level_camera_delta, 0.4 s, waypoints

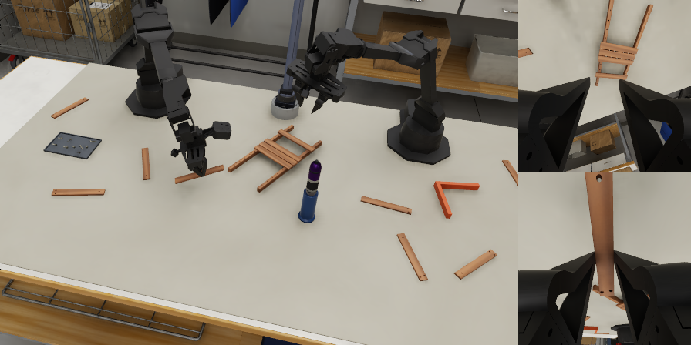R -125 818 864, 24 97 3, -18 1 98, 20. L 155 622 919, -6 97 24, -81 -19 55, 34. Camera 887, 3 69 73, 100 -4 0

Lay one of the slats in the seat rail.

R520470525504510471496 L494498503515524513500
